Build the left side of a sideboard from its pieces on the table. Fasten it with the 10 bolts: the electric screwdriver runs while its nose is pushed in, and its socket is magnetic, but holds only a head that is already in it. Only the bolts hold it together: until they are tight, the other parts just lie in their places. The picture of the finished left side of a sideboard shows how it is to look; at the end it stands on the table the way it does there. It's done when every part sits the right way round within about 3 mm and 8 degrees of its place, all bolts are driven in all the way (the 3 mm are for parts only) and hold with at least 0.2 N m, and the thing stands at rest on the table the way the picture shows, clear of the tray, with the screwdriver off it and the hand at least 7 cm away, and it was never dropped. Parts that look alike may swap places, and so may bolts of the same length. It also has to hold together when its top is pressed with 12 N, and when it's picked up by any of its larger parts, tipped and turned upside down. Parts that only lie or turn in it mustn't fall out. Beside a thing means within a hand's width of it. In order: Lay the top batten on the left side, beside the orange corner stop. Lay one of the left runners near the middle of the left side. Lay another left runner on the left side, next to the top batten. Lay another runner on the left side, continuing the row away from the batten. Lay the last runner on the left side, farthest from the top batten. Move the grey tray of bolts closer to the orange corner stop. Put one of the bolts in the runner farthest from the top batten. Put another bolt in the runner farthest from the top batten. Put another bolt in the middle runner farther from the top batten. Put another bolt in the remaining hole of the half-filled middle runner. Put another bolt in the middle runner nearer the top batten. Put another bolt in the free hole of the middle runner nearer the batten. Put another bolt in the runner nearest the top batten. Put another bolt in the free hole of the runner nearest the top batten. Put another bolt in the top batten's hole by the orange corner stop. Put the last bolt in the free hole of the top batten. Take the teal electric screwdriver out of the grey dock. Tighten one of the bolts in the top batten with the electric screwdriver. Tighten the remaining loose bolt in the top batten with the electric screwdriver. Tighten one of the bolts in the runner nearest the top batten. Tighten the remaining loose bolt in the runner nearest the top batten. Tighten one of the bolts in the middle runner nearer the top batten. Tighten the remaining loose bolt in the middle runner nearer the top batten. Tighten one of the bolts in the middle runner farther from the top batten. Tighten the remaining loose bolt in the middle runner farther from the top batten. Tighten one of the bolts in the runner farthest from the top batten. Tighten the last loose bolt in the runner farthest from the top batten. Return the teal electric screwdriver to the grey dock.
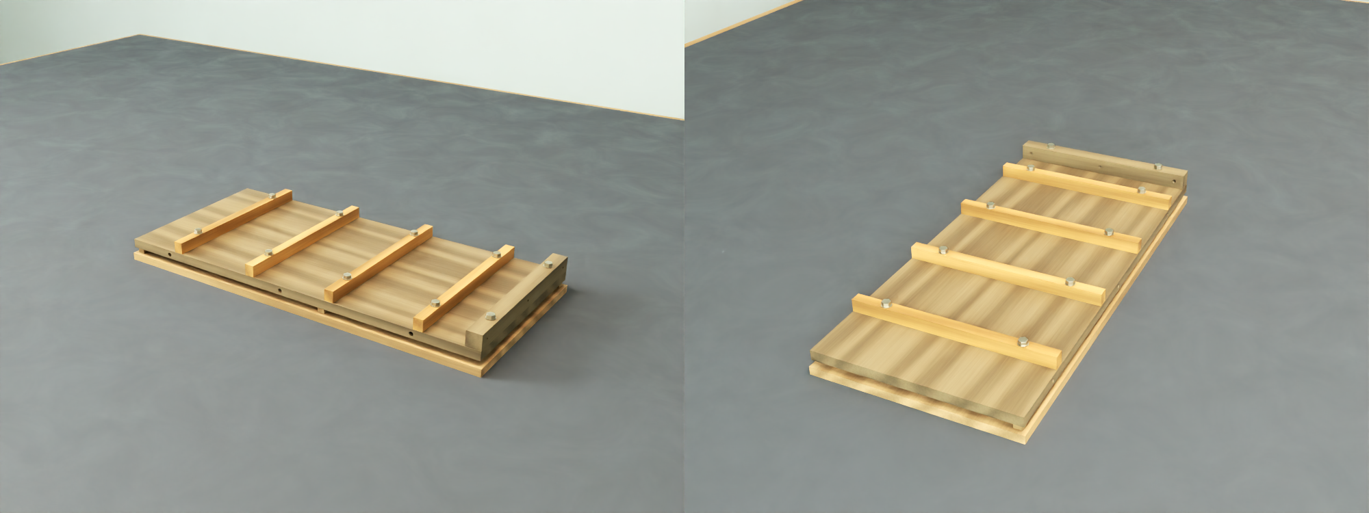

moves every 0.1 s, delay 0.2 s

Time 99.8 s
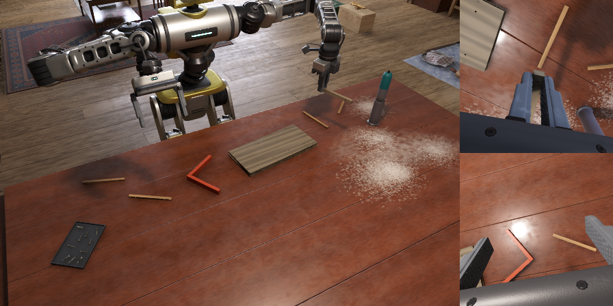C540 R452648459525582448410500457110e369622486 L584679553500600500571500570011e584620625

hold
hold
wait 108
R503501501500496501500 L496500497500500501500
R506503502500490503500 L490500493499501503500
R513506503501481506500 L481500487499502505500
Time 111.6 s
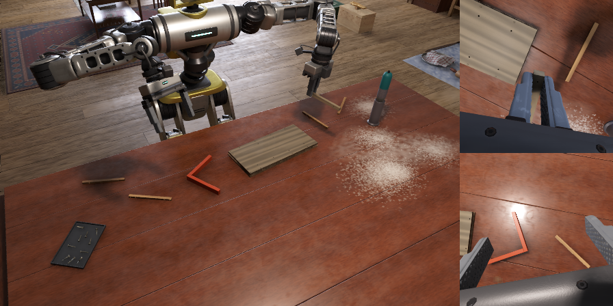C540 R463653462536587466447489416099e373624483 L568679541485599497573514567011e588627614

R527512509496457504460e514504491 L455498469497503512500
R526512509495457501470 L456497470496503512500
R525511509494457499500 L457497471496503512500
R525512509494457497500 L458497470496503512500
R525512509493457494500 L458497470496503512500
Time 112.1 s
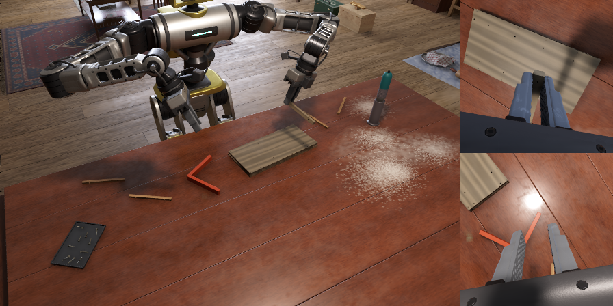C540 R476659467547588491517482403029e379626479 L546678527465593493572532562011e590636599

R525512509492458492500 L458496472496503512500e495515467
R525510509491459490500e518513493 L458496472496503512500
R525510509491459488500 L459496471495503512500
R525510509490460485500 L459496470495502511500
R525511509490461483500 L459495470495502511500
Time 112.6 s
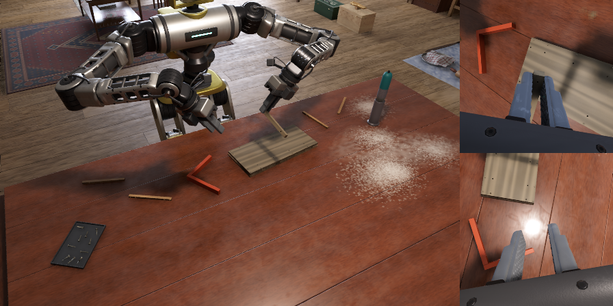C540 R491665472555581523578460452029e392635474 L521676509443581489566553554011e587647576

R523510508491465483500 L462495473496502510500
R521509507492470484500 L468496478497502509500e486509477
R515507505494478487500 L477497484497501507500
R509504504496486491500 L485498490498500504500
R504502502 L492500496499500502500
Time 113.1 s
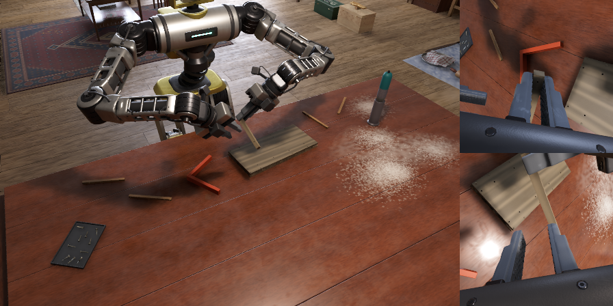C540 R503670476557569545575434508029e404644473 L503673496429570487557567548011e579654562

R501500500499498499500
hold
R500500500500500500500
hold
hold
hold
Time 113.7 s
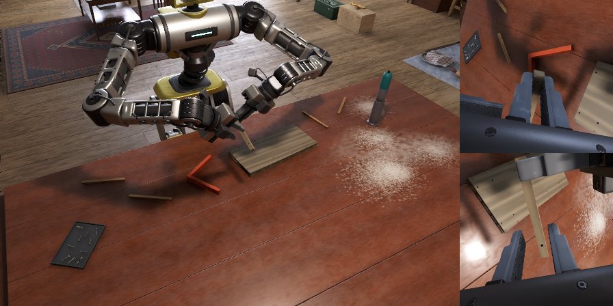C540 R504671476556568547571431514029e405645473 L501673495428568486556568547011e578655561

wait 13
R500501501
R501502503
R502504505
R504506507
R505508508
R506509509501501500500
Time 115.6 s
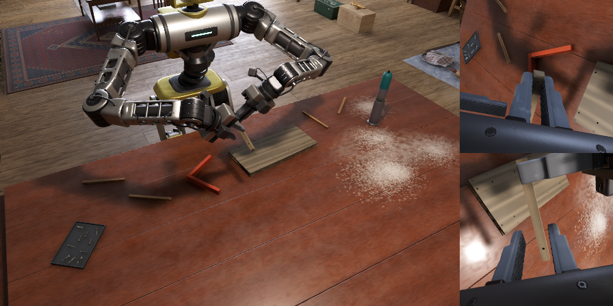C540 R504672478556568547572431513029e405646474 L501673495428568486556568547011e578655561

R506508509
R505507508
R504505506
R502503503
hold
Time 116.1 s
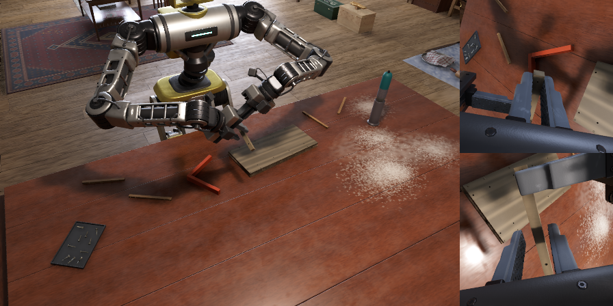C540 R507676482557568547572431512029e407649474 L501673495428568486556568547011e578655561

hold
R500500500500500500472
hold
hold
hold
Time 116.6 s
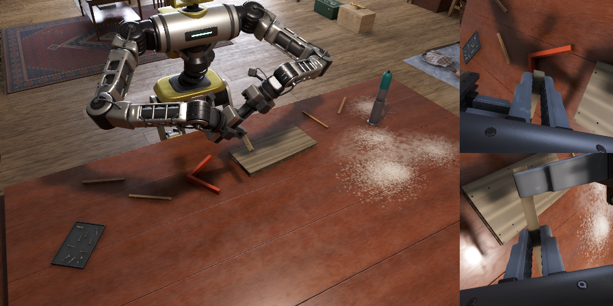C540 R507677483557568547572431512011e407649474 L501673495428568486556568547011e578655561

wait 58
L500499500500500500514
hold
R500500500500500500500
hold
L502499500
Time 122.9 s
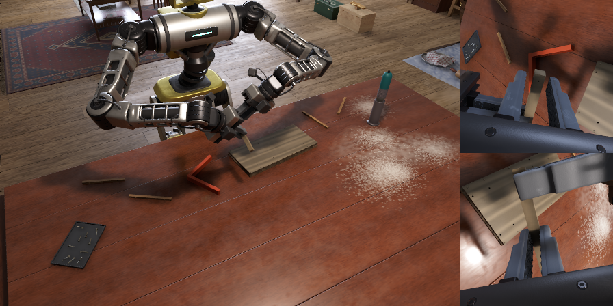C540 R507677483557568547572431512011e407649474 L501673495428568486556568547025e578655561

L506495501
L512490503501499500500
L518485504503497500500
R500501500501501502500 L524485506508492499500
R500502500502505504500e500494498 L528489510514486497500
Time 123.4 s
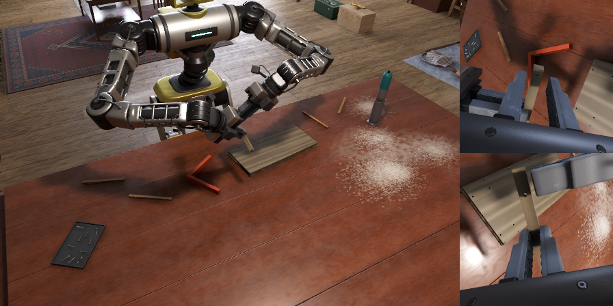C540 R507677483557568547572431512011e407649474 L504670496429568486555568548025e579653562

R501504501504510509500 L530496513520479496500
R500508503508516515500 L530502515525473496500
R500511504510522519500 L530507517527470495534
R500512504511528522500 L529507518526469494500
R499512505512531524500 L529507517525467494500
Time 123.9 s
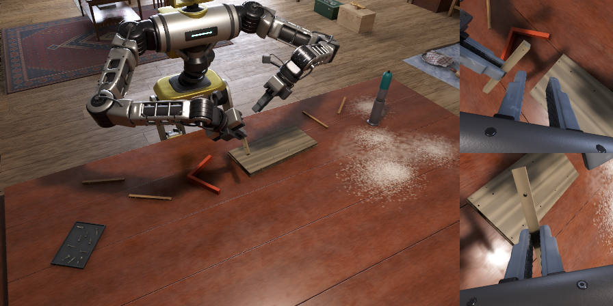C540 R507680484553573544583445491011e408647473 L520667502438577486534542584025e585646570

R499513505512532524500 L529507516524466494500e508485518
R499513504511533523500e511489496 L529507516522465494500
R499513505509534522500 L529506516521464494500
R499513505508535521500 L529506517520463493500
R499514505507536520500 L529506516518463493500
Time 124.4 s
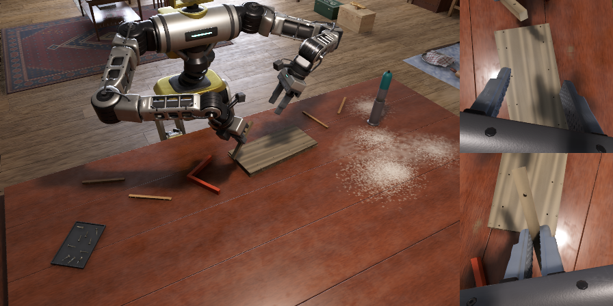C540 R507687486539587531572493431011e414641471 L537671512457590490469495595059e590638582

R499513505506537519500 L529505516516462493500
R498512505505538518500 L529505517515462492500
R498512504503538517500e516494500 L529505516514461492500
R499512504502539516500 L530505515512461492500
R499512505501539515500 L530505515510460491500
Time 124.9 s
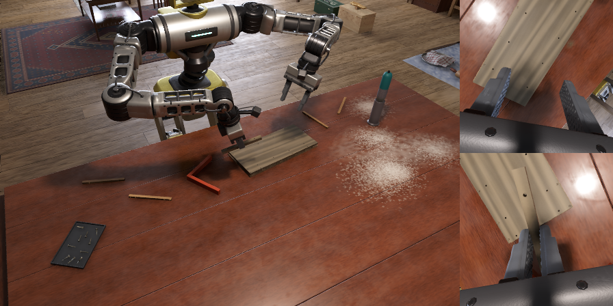C540 R506694489524595519509517402011e422639471 L553674521476597494413481546059e591633591

R498512505500539513500 L529505516508460491500
R497512505498540512500e517499502 L527504516507462491500
R496512506497539511500 L525504514506465492500
R495513506497535510500 L520504511504472493500
R494516505497528508500 L514503508502481495500
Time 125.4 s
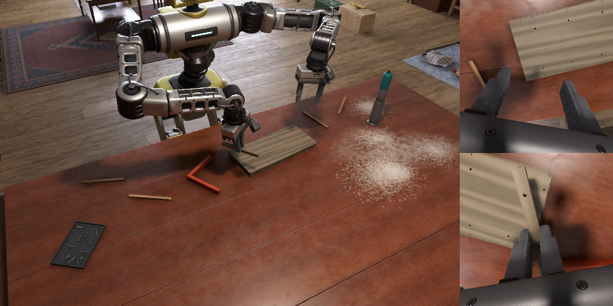C540 R505700492510599506443511418011e429638472 L567677529493600498402493482059e591631598

R496517503497520505500 L508502505501489497500
R498517502499511502500
R499516501500505501500
R500511500
R500506500
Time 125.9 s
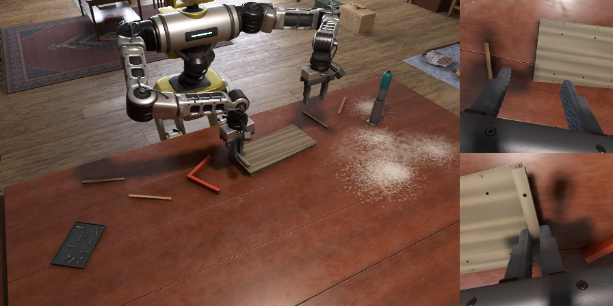C540 R503709493500600501416501446011e435642474 L572678532500600500410500457059e591630601

hold
R500501500
hold
R500500500
hold
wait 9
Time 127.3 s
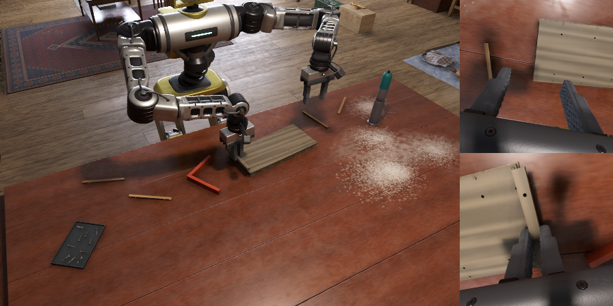C540 R503712493500600501416500446011e435644474 L572678532500600500410500457059e591630601

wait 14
R502501500500499500500
R504504499500497500500
R506506499500496500500
R505504499500497500500e503507503
R502502500
hold
hold
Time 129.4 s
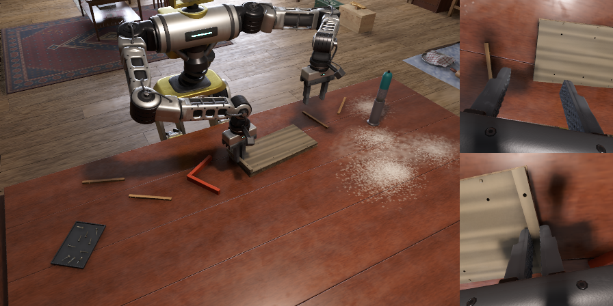C540 R505713493500600501418500443011e436646475 L572678532500600500410500457059e591630601

hold
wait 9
R500501500 L500502500
R500503500 L500504500
R500506500 L500506500
R500507500e500508499 L500506500e500506500
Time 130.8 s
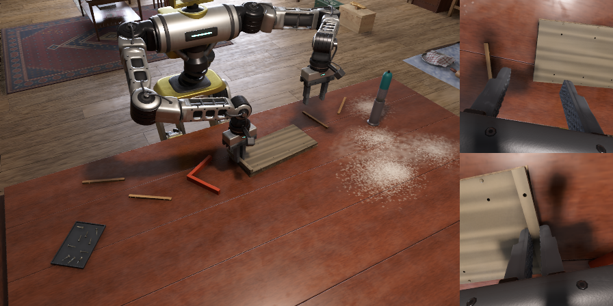C540 R505714493500600501418501443011e436646475 L572678532500600500410500457059e591631601

R500500500e500500500 L500500500e500500500
hold
hold
hold
hold
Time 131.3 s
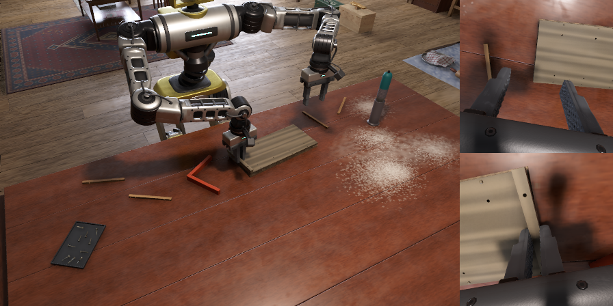C540 R505714493500600501418501443011e436646476 L572679532500600500410500457059e591631601

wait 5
R500501500
R500503500
R500504499
R501504499
R501504499500499500500
R501503500
R501503501500500500500
R500503501500501500500
R499503501
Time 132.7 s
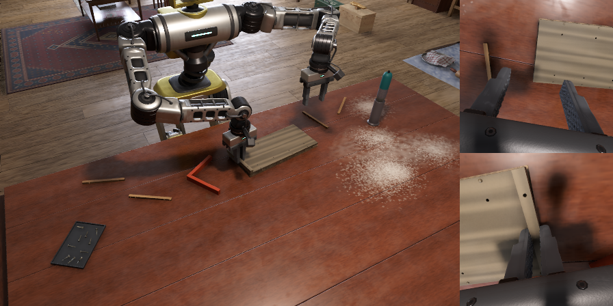C540 R505715493500600501418500442011e437647476 L572679532500600500410500457059e591631601

R499503500
R499503499500499500500
hold
R500504498
R501504499500501500500
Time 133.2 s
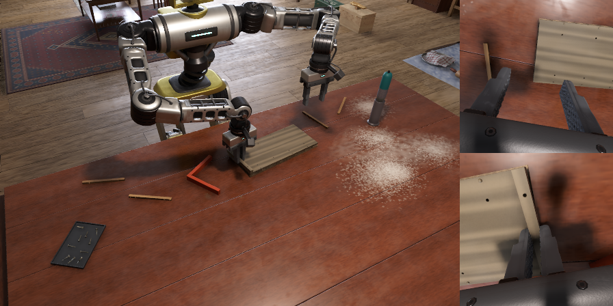C540 R505715493500600501418501442011e436647476 L572679532500600500410500457059e591631601

hold
R501503500499502500500
R500503500499501500500
R500503499500500499500
hold
hold
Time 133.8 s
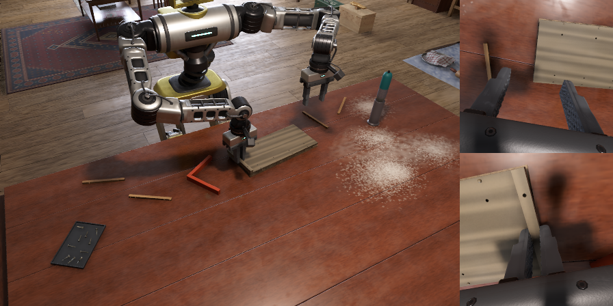C540 R505715493500600501418501443011e437647476 L572679532500600500410500457059e591631601

hold
R500503499499500500500
hold
hold
Re491546517
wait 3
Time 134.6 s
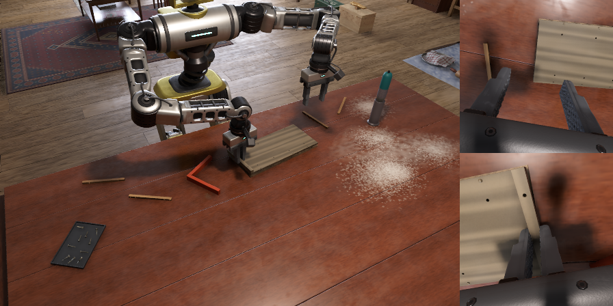C540 R505715493500600501418501443011e434658480 L572679532500600500410500457059e591631601

hold
R499502500 L500499500
R499501500 L500498500
hold
hold
hold
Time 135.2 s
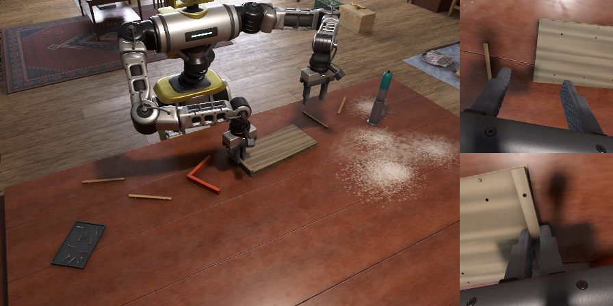C540 R505715493501600501418501443011e434658480 L572679532500600500410500457059e591631601

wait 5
R499501500500500500515
R499501500500500500512
hold
hold
hold
hold
R501500500
R501497500
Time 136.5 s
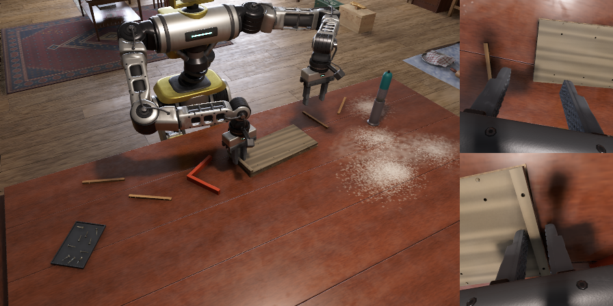C540 R505715493501600501418501443023e434658480 L572678532500600500410500457059e591631601

R500493501
R499485502
R497479504
R496476505
R495475506
R496479506
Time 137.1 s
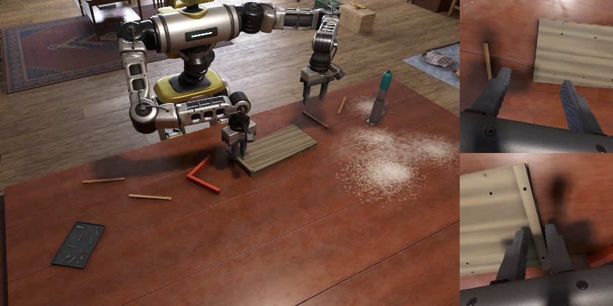C540 R505709494501600500418501443023e434656479 L572678532500600500410500457059e591631601

R496487505
R498494503
hold
hold
R500500500
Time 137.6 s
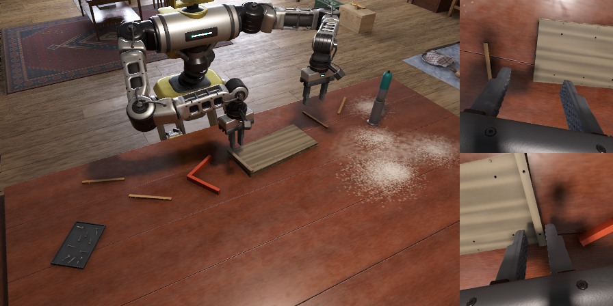C540 R503700497501600500418501443023e433654477 L572678532500600500410500457059e591631601

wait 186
R501503499
R502508497
R504514495
R505520494
R505524493
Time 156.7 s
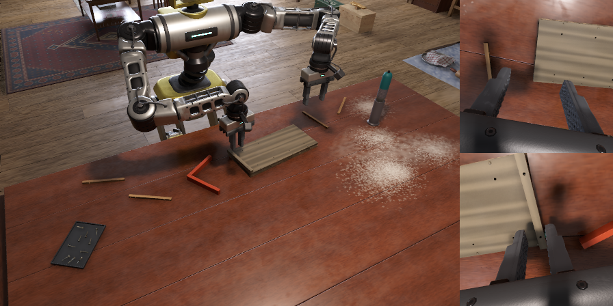C540 R503702496501600501418501443023e433654478 L572678532500600500410500457059e591631601

R504524493499501501500e502505504
R502520496
R501516498500500500500
R501511499
R501506499
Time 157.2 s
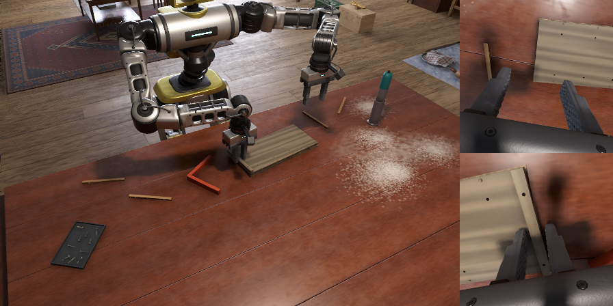C540 R505714493499600500418500443023e435657480 L572678532500600500410500457059e591630601

hold
hold
R500502500500500500478
hold
hold
